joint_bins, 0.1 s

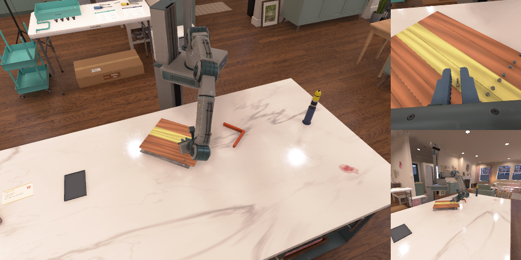R joints 59 82 -14 54 -8 100 -23, 195 -465 78, -64 58 -51, 67 74 0, 12. Torso joints 602. Base. Camera 631 -1258 1047, -30 64 -70, 91 42 -1

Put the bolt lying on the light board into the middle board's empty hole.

128 128 128 129 128 127 128 28 128 128 128 128
